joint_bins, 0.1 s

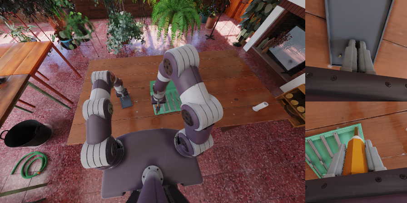R joints -19 22 28 114 0 15 19, 358 -88 909, 0 0 -100, 0 100 0, 35. L joints 1 70 8 71 0 31 8, 540 196 775, 0 0 -100, -15 99 0, 7. Torso joints 739. Base. Camera 9 -8 1598, 49 -6 -87, -12 -99 0

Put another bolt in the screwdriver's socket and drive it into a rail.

128 128 128 128 128 128 128 68 128 128 128 128 128 128 128 23 128 128 128 128
